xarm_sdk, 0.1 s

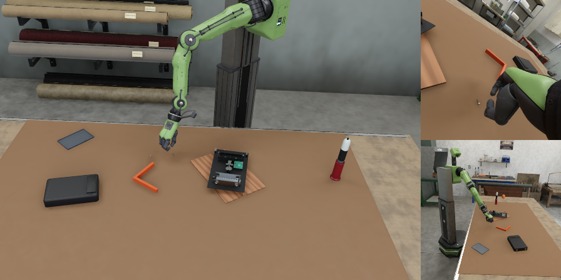R 74 -697 797, -2 -1 -100, 27 -96 1, 3, tips 18 34 107, 18 60 107, 6 44 74, -10 41 66. Base. Camera 1191 -1643 1953, -54 59 -60, 72 70 4
arm.set_servo_cartesian([73.8, -697.3, 796.7, 179.7, 1.0, 15.8])
arm.set_gripper_position(27)
arm.move_thumb(17.6, 33.9, 106.6)
arm.move_index(18.5, 60.3, 107.4)
arm.move_middle(6.0, 43.6, 74.3)
arm.move_ring(-9.9, 40.6, 66.4)
base.move(0.0, 0.0, 0.0)

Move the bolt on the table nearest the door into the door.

arm.set_servo_cartesian([74.8, -696.9, 794.6, 179.4, 0.8, 15.3])
arm.set_gripper_position(29)
arm.move_thumb(17.8, 34.2, 106.5)
arm.move_index(18.3, 60.4, 107.4)
arm.move_middle(6.2, 43.6, 73.9)
arm.move_ring(-9.9, 40.6, 66.5)
